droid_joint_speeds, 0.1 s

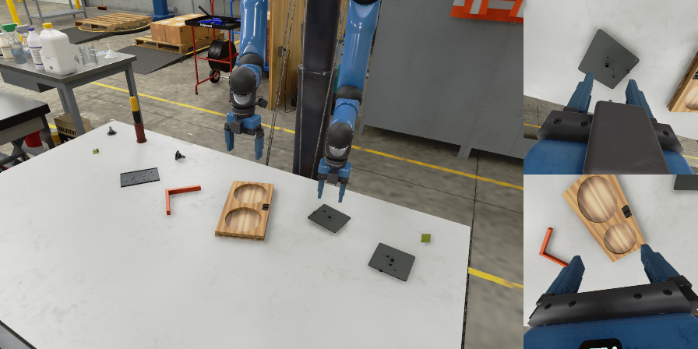R joints -27 40 67 0 -107 27, 593 46 251, 0 0 -100, 0 100 0, 94. L joints 13 10 88 0 -98 0, 490 310 107, -1 -1 -100, 22 -98 1, 56. Torso joints 770. Base. Camera 1396 557 791, -73 -41 -55, -49 87 1

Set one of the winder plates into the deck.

[-0.01, -0.02, 0.04, 0.00, -0.02, 0.00, 0.00, 0.00, -0.01, 0.03, 0.00, -0.01, 0.00, 0.40, 0.000, -0.003, 0.029, 0.01]
